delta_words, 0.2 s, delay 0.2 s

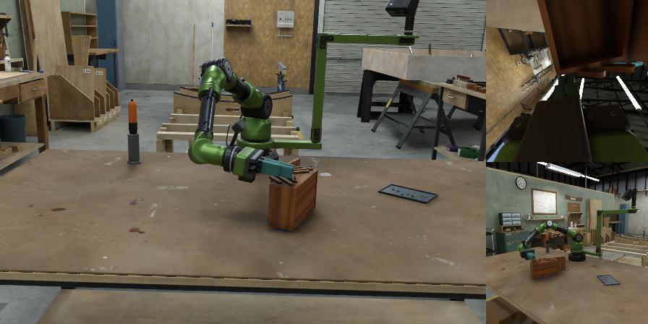R 115 323 1119, 96 13 -26, 26 0 97, 6. Camera 473, 1 26 97, 100 -3 0

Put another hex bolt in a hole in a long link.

R down 2 close 6
